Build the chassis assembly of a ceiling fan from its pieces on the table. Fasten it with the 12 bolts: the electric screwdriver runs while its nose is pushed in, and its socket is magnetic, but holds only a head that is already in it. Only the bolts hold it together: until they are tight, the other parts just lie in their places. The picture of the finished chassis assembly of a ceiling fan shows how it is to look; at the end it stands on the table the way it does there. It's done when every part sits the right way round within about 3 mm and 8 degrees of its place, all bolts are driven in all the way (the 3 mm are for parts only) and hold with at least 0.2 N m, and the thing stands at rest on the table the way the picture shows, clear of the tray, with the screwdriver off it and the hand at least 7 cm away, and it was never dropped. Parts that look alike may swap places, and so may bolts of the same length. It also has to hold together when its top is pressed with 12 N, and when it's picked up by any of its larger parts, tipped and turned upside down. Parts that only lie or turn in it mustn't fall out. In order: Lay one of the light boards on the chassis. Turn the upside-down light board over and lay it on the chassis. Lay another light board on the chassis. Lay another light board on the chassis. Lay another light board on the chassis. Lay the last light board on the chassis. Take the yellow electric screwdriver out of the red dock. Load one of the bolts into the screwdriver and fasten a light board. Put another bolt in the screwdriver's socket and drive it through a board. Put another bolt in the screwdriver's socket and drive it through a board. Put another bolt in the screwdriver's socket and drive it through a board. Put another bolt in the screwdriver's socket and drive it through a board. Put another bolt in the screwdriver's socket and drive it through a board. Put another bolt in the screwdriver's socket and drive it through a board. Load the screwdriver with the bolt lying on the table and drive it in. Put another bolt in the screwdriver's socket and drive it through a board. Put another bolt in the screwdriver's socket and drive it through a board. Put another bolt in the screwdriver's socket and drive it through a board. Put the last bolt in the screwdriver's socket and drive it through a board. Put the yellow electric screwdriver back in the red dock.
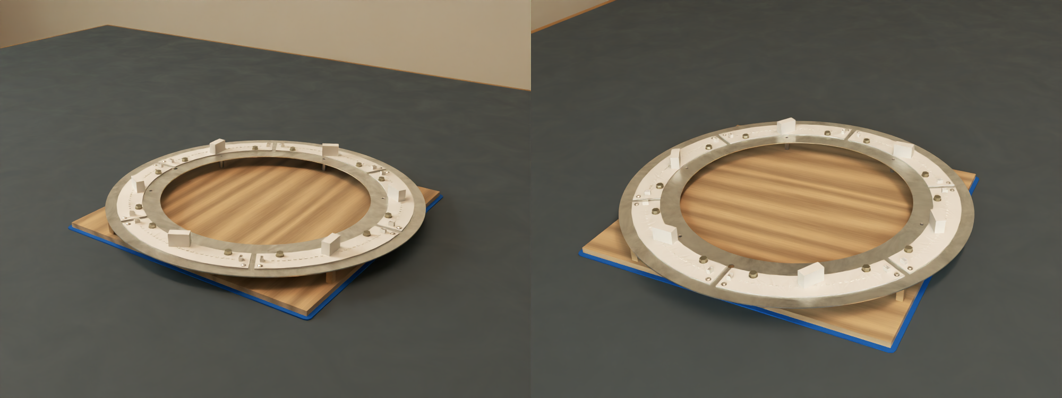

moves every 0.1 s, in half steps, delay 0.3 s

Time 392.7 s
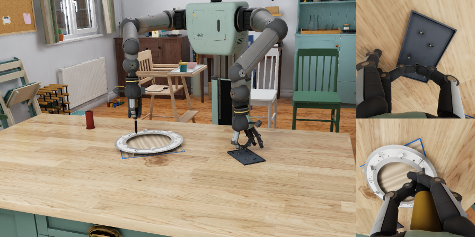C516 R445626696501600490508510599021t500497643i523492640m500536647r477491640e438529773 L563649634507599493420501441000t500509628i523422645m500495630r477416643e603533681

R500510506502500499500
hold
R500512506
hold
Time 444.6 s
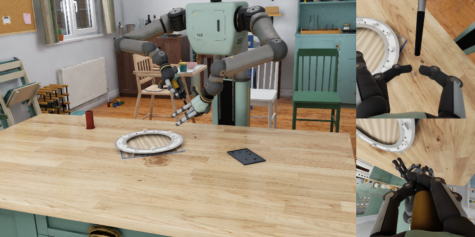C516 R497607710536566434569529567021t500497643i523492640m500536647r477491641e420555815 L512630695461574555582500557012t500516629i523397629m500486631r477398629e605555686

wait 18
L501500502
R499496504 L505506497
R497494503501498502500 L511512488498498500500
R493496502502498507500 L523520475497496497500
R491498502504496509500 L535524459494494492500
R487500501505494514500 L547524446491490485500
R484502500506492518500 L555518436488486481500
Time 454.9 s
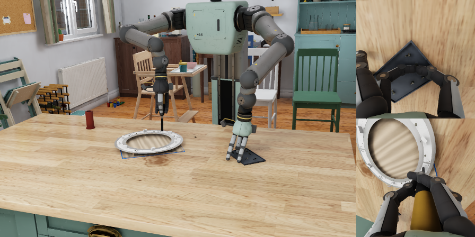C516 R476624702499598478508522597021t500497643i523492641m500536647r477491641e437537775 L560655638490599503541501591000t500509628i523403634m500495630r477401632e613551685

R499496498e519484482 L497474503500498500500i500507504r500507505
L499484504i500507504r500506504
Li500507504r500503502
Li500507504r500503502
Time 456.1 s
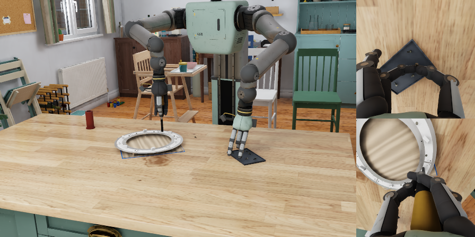C516 R475625698501599489508510599021t500497643i523492641m500536647r477491641e443533768 L560649638490599503540501592000t500509628i523422645m500495630r477415642e614547685

R502512507 Lr500503502
R500508506 Lr500502501
L499498504r500502501
R499508506r500499500 Lr500501500
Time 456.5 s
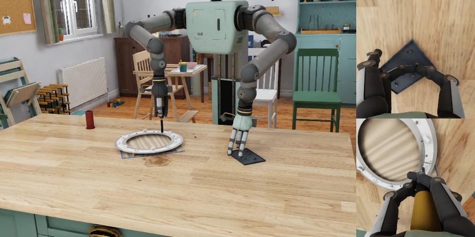C516 R476627698501599489508511599021t500497643i523492641m500536647r477492641e444534768 L560649639490599503540501592000t500509628i523423646m500495630r477418644e614547685

R499508506
R499510504500500500500 Lr500501500
Lr500502501
R503508505
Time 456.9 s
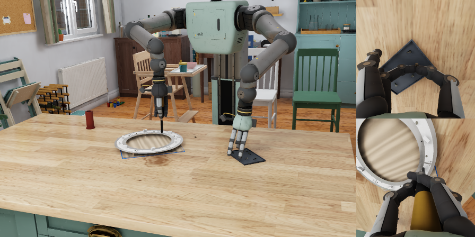C516 R475627698501599489508511599021t500497643i523492641m500536647r477492641e443534768 L560649639490599503540501592000t500509628i523423646m500495630r477420644e614547685

hold
R503510505 Lr500501500
R500510506
R500510506502500499500
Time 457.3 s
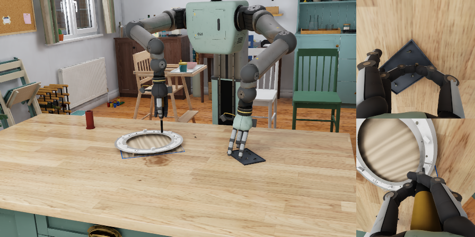C516 R475627698500599489508511599021t500497643i523492640m500536647r477492641e444534768 L560649639490599503540501592000t500509628i523423646m500495630r477422645e614547685

hold
R500510506
Rr500499499
R498510508502500500500
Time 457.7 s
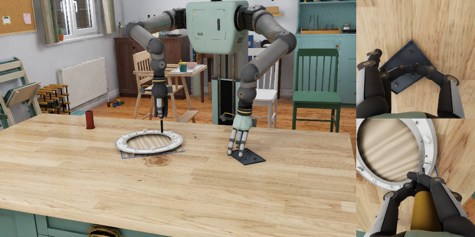C516 R476627698501600490508510599021t500497643i523492640m500536647r477491641e444534768 L560649639490599503540501592000t500509628i523423646m500495630r477422645e614547685

hold
R500510506
R501510504502502499500m500471493r500501500
hold
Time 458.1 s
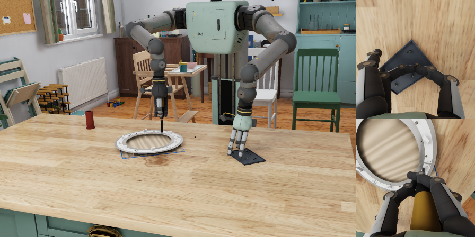C516 R475627698500600491507509599021t500498643i523492640m500536647r477491641e445534767 L560649639490599503540501592000t500509628i523423646m500495630r477422645e614547685

hold
R501510504500500500500
hold
hold
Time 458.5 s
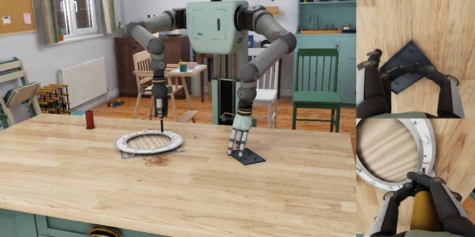C516 R475627698501600493508507599021t500498643i523492640m500536647r477491640e446534767 L560649639490599503540501592000t500509628i523423646m500495630r477422645e614547685

hold
R499508506
hold
R499510504
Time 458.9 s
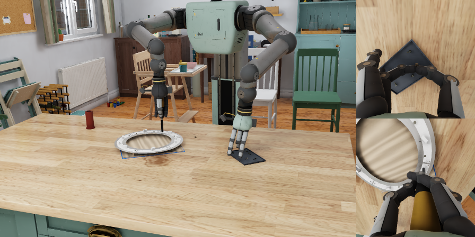C516 R476627698501600494508506599021t500498643i523492640m500536647r477491640e446534766 L560649639490599503540501592000t500509628i523423646m500495630r477422645e614547685

hold
hold
hold
hold
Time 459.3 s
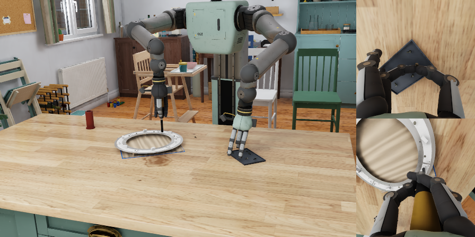C516 R475627698501600494508506599021t500498643i523492640m500536647r477491640e446534766 L560648639490599503540501592000t500509628i523423646m500495630r477422645e614547685

Re500540506
hold
hold
Rt500521486m500473495r500499500
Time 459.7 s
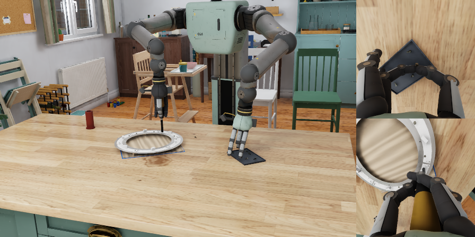C516 R476627698501600493508507599021t500498643i523492640m500536647r477491640e446536767 L560649639490599503540501592000t500509628i523423646m500495630r477422645e614547685

Lm500506497
Rr500499499
Rt500520486r500498499
hold
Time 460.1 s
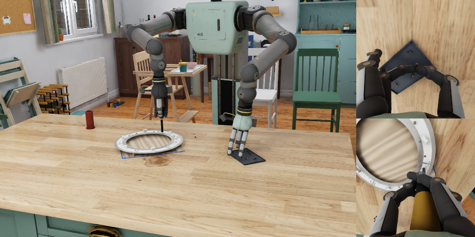C516 R475627698501600494508506599021t500498643i523492640m500537647r477492641e446538767 L560648639490599503540501592000t500509628i523423646m500495630r477422645e614547685

Rm500472494
Rt500519487r500499500
Ri500499499
hold
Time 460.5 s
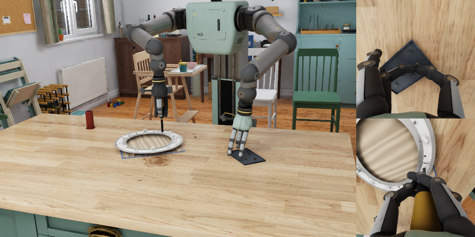C516 R476627698501600493508506599021t500499643i523492641m500537647r477491640e446538767 L560649639490599503540501592000t500509628i523423646m500495630r477422645e614547685

hold
hold
hold
hold
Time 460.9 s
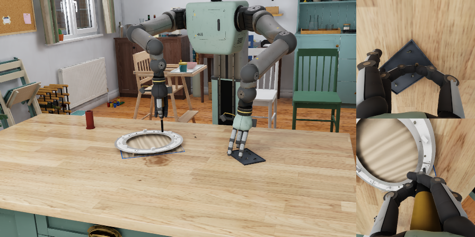C516 R476627698501600493508506599021t500499643i523492640m500537647r477491641e446538767 L560649639490599503540501592000t500509628i523423646m500495630r477422645e614547685

Rr500499499
hold
Ri500500501
hold
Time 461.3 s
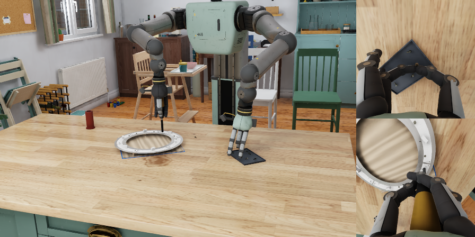C516 R476627698501600493508506599021t500499642i523492640m500537647r477491641e446538767 L560649639490599503540501592000t500509628i523423646m500495630r477422645e614547685

hold
Ri500499499
hold
hold
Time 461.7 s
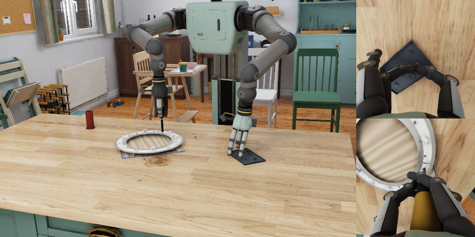C516 R476627698501600493508506599021t500499642i523492641m500537647r477490640e446538767 L560649639490599503540501592000t500509628i523423646m500495630r477422645e614547685

Rm500471494
hold
Rr500501500
hold
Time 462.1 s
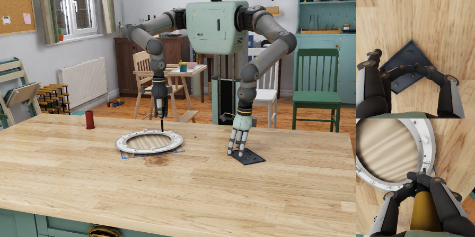C516 R476627698501600493508506599021t500499642i523492640m500537647r477490640e446538767 L560649639490599503540501592000t500509628i523423646m500495630r477422645e614547685

Re503516503
hold
R499512506
hold
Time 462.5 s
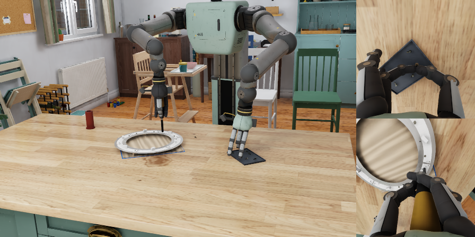C516 R476627698501600493508506599021t500499642i523492640m500538647r477491640e446539767 L560648639490599503540501592000t500509628i523423646m500495630r477422645e614547685

R499510506t500518488
hold
R499510504
hold
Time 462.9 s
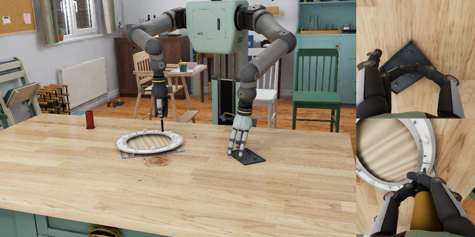C516 R476627698501600493508506599021t500499642i523492640m500538647r477491640e446539767 L560649639490599503540501592000t500509628i523423646m500495630r477422645e614547685

hold
Rm500471493
hold
hold
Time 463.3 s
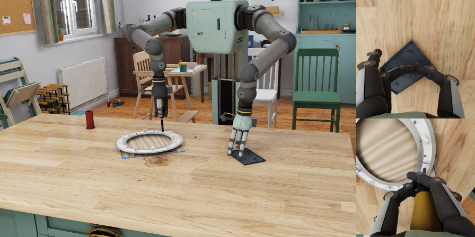C516 R476627698501600493508506599021t500499642i523492640m500538647r477491640e446539767 L560649639490599503540501592000t500509628i523423646m500495630r477422645e614547685

hold
Lt500496497
Ri500500501
hold
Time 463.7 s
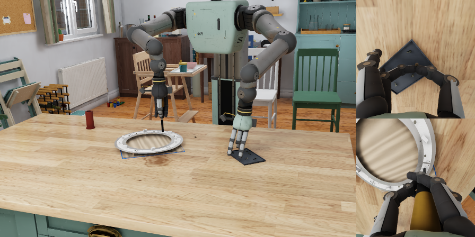C516 R476627698501600493508506599021t500499642i523492640m500538647r477491640e446539767 L560648639490599503540501592000t500509628i523423646m500495630r477422645e614547685

hold
Ri500499499r500500501
hold
hold
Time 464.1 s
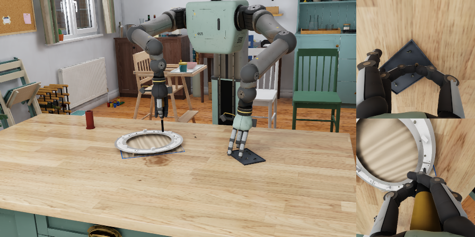C516 R476627698501600493508506599021t500499642i523492641m500538647r477491640e446539767 L560648639490599503540501592000t500509628i523423646m500495630r477422645e614547685

hold
Rr500499499
hold
hold
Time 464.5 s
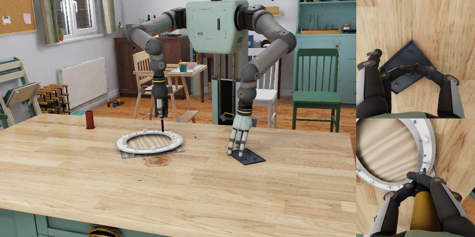C516 R476627698501600494508506599021t500499642i523492640m500538647r477491641e446539767 L560648639490599503540501592000t500509628i523423646m500495630r477422645e614547685

Rt500517489
hold
Rr500500501
hold
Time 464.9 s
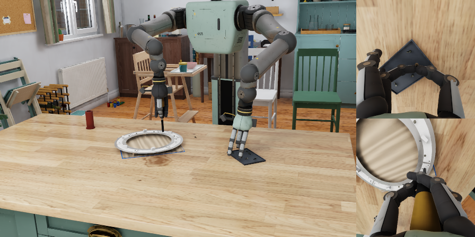C516 R476627698501600494508506599021t500499642i523492640m500538647r477491640e446539767 L560648639490599503540501592000t500509628i523423646m500495630r477422645e614547685

hold
R499508506r500499499
hold
R497504503
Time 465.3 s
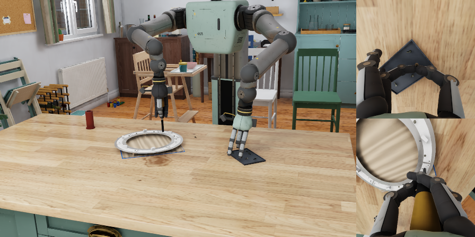C516 R476627698501600494508506599021t500499642i523492640m500538647r477491641e446539767 L560648639490599503540501592000t500509628i523423646m500495630r477422645e614547685

R497500503
R499494506e496488499
R500488508496500501500
R499482512491500502500e480480514
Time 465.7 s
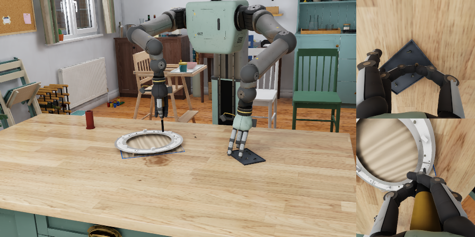C516 R476627698501600494508506599021t500499642i523492640m500538647r477491640e446539767 L560649639490599503540501592000t500509628i523423646m500495630r477422645e614547685

R500470515485500502500e469470525
R504466524479500503500i500501500
R506468526476500504500
R504470524476500504500
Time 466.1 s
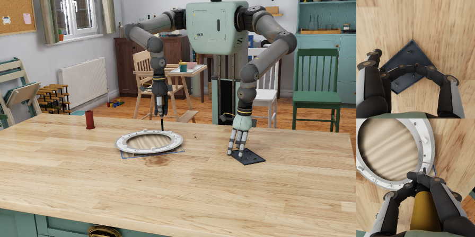C516 R476622700500599485508515599021t500499642i523492640m500538647r477491640e441534771 L560649639490599503540501592000t500509628i523423646m500495630r477422645e614547685

R502478517483500502500
R501486511490500499500
R500492508
hold
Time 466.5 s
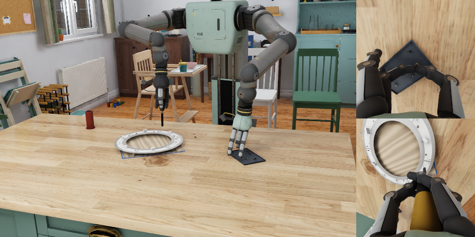C516 R477617704497596471507529595021t500499642i523492640m500538647r477491640e433533779 L560648639490599503540501592000t500509628i523423646m500495630r477422645e614547685

R501496504500500500500
hold
R500498502
hold
hold
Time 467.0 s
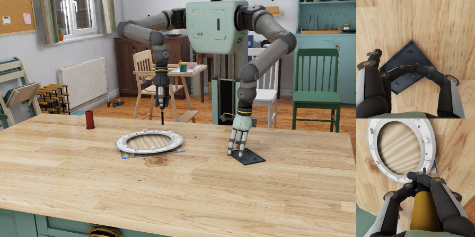C516 R477617704498595469507531595021t500499642i523492640m500538647r477491640e432533781 L560649639490599503540501592000t500509628i523423646m500495630r477422645e614547685

hold
Rt500517490
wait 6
R499496504
hold
Ri500501501m500470492
hold
hold
hold
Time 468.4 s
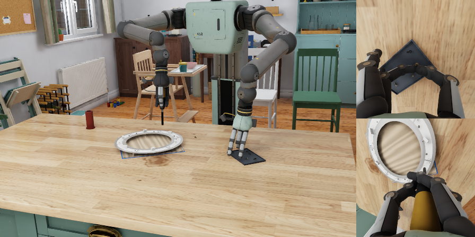C516 R477617704498595469507531595021t500499643i523492640m500538647r477492641e432533781 L560649639490599503540501592000t500509628i523423646m500495630r477422645e614547685

Ri500499500
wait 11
Rr500501500
hold
Rt500516490
hold
hold
hold
hold
hold
hold
hold
Ri500499499
hold
hold
hold
hold
hold
hold
hold
hold
hold
hold
Rr500501501
Ri500501500
hold
hold
Rr500499500
hold
hold
hold
hold
hold
hold
Rt500515491
hold
hold
hold
hold
Rr500499499
Ri500501501
hold
hold
hold
Rr500501500
Ri500499500
hold
hold
hold
hold
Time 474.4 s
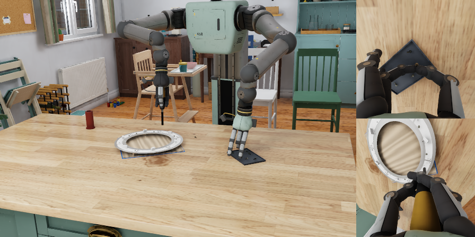C516 R477617704498595469507531595021t500499643i523492641m500538647r477491640e432533781 L560649639490599503540501592000t500509628i523423646m500495630r477422645e614547685

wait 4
R503496503498496500500 L497490505
R507494506497494497500 L493480511500502500500
R515490508493488494500i500500499 L484472523505504503500
R520488509489482493500e484500523 L472472536512508509500
R526486511485476492500 L458476551521516516500
R532484512482472489500 L445484564528522521500
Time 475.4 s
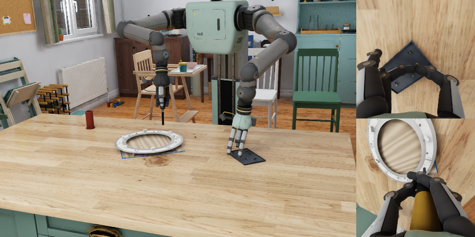C516 R478616704500595468505532595021t500499643i523492641m500538647r477491640e430533783 L559646640490599504541501591000t500509628i523423646m500495630r477422645e615546685

R538482514478468488500 L436492573534524529500
R540480512474466487500 L433498576535526534500e455518497
R540480512472464489500 L433500578534526537500
R542482515470466488500i500501501 L432500580533526539500e442524500
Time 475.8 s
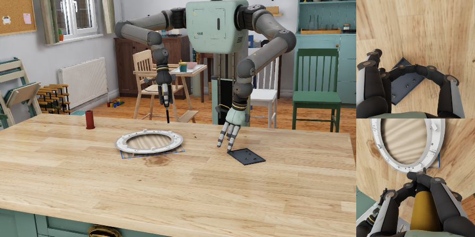C516 R484614706513590458490543590021t500499643i523492640m500538647r477491640e425535791 L548642652478595523553492584000t500509628i523423646m500495630r477422645e611547685

R540482512469468490500 L430504581533524541500
R538486512471472493500 L430504579531520541500e430526507
R535490509473476493500 L437494577528516538500
R530494505476482496500i500499500 L445480571522514534500
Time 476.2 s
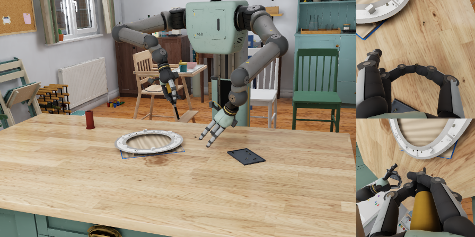C516 R494610708532578446473562573021t500499643i523492640m500538647r477491640e420541803 L533642669461577551571490570000t500509628i523423646m500495630r477422645e600552685

R522498503484488498500 L455474563516508525500
R518500501488492497500 L466472551510504517500
R513500499494496499500 L479480534506502508500
R506502500498498500500 L489490520
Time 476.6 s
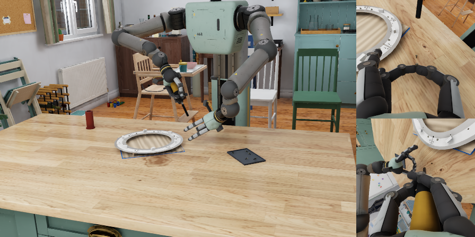C516 R502608709545565439464576554021t500499643i523492641m500538647r477491640e420546808 L518639686450552569581498559000t500509628i523423646m500495630r477422645e594557687

R502500500
Rt500514491 L501498504
R501496502r500501501
hold
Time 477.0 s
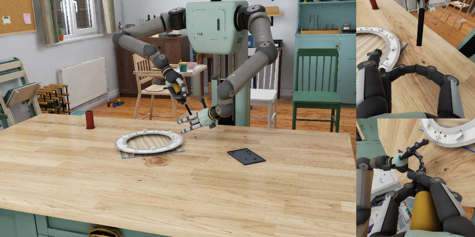C516 R503609708547563438464578551021t500499643i523492641m500538647r477491640e420548809 L515637691449548571581499558000t500509628i523423646m500495630r477422645e595558687

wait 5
Rt500514492m500470491
hold
hold
hold
Rr500499500
hold
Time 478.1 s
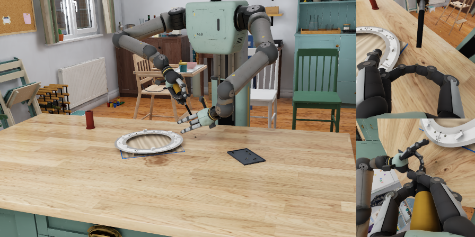C516 R503609708547563438464578551021t500498643i523492640m500537647r477491641e420548809 L515637690449548571581499558000t500509628i523423646m500495630r477422645e595558687

Ri500499499
hold
hold
hold
hold
hold
Ri500501500
hold
hold
hold
Rr500500499
hold
hold
hold
hold
Rr500501501
hold
hold
hold
Rr500499500
hold
hold
Ri500501501
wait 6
L499496506500500502500
L494492515501500502500
L492488523
L492484523502500500500
Rr500499499 L494484517
